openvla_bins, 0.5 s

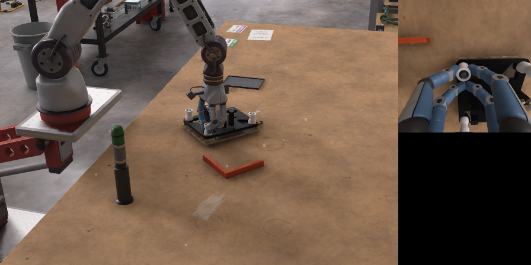R 40 -19 1906, -2 89 45, -49 -40 77, 12, tips 18 -16 146, 18 13 146, -18 6 146, -18 -3 146. Base. Camera 928, -4 -88 -46

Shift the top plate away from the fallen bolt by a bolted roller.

122 135 122 129 131 123 0 128 128 128 128 128 128 128 128 128 128 128 128 128 128 128
